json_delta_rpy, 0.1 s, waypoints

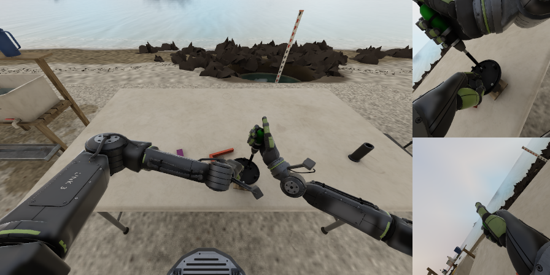R 478 -137 238, 33 91 24, 92 -37 14, 0, tips 66 95 79, 22 47 83, 5 38 74, -11 37 73, -28 43 74. L 388 -104 61, 2 -3 -100, -87 50 -3, 0, tips 33 -78 95, 29 -110 121, 5 -40 64, -9 -38 59, -22 -37 55. Base. Head 0 45. Camera 103 -2 592, 71 0 -71, 0 -100 0

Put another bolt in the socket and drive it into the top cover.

{"right": {"position": {"x": -0.1, "y": 0.4, "z": -2.4}, "rotation": {"roll": -0.2, "pitch": 0.1, "yaw": 0.0}, "thumb": {"thumb_x": -2.5, "thumb_y": 1.1, "thumb_z": 0.4}, "index": {"index_x": 0.0, "index_y": 0.2, "index_z": -1.0}, "middle": {"middle_x": -0.2, "middle_y": 2.0, "middle_z": -1.5}, "ring": {"ring_x": -0.1, "ring_y": 1.0, "ring_z": -2.7}, "little": {"little_x": 0.1, "little_y": 0.0, "little_z": -1.3}}, "left": {"position": {"x": -2.8, "y": 2.2, "z": -6.5}, "rotation": {"roll": 1.3, "pitch": 1.4, "yaw": -0.1}, "thumb": {"thumb_x": 0.1, "thumb_y": -0.2, "thumb_z": -0.9}, "index": {"index_x": -0.9, "index_y": 11.1, "index_z": 3.8}, "middle": {"middle_x": 0.0, "middle_y": 0.2, "middle_z": 0.3}, "ring": {"ring_x": -0.1, "ring_y": -0.4, "ring_z": 0.5}, "little": {"little_x": 0.5, "little_y": -0.8, "little_z": 0.7}}, "base": {"forward": 0.0, "left": -0.1, "turn_left": 0.0}, "head": {"pan": 0.2, "tilt": 0.0}}
